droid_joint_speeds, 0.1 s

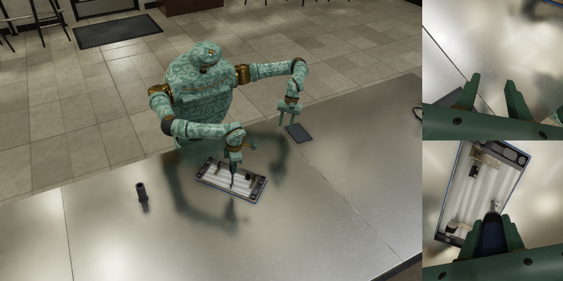R joints 118 11 -87 63 137 -121 18, 644 -69 144, 1 0 -100, 97 -25 1, 30. L joints 128 73 -93 118 -107 98 -33, 509 298 154, 20 -24 -95, -76 -65 0, 40. Torso joints 145. Base. Camera 1473 -523 1192, -67 28 -68, 41 91 -2

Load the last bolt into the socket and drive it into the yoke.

[0.00, 0.00, 0.00, 0.00, 0.00, 0.00, 0.00, 1.00, 0.00, 0.00, 0.00, 0.00, 0.00, 0.00, 0.00, 0.64, 0.000, 0.000, 0.000, 0.00]
